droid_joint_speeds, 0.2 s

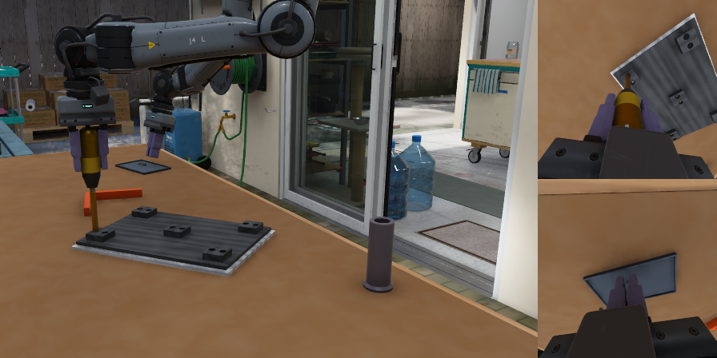R joints 1 -4 77 72 -39 -65 121, 229 -523 38, 27 10 -96, -32 95 1, 7. L joints 9 -2 -18 81 -26 -90 -45, 449 87 161, 0 1 -100, -100 -2 0, 35. Torso joints 648. Base. Camera 517 1144 400, -36 -90 -26, -93 37 1

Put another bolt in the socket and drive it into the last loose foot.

[0.00, 0.00, 0.00, 0.00, 0.00, 0.00, 0.00, 0.91, 0.00, 0.00, 0.00, 0.00, 0.00, 0.00, 0.00, 0.73, 0.000, 0.000, 0.000, 0.00]
